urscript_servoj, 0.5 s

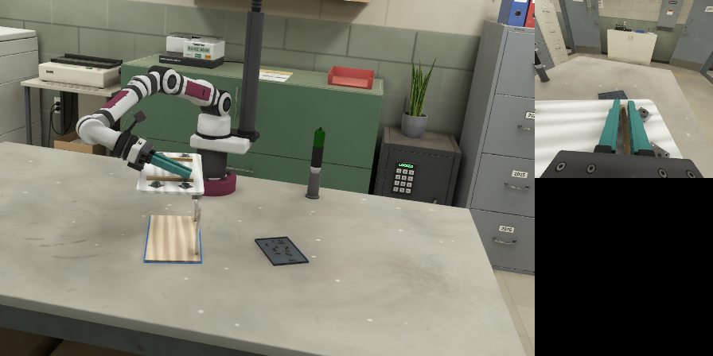R joints 17 65 50 12 130 9, 487 68 213, -17 92 -35, 98 18 0, 13. Camera 1778 473 669, -94 -15 -32, -19 98 9
servoj([0.2899, 1.1350, 0.8748, 0.2161, 2.2750, 0.1558])
rq_move(213)

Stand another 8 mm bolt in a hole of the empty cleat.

servoj([0.2938, 1.1198, 0.8650, 0.2016, 2.3020, 0.1583])
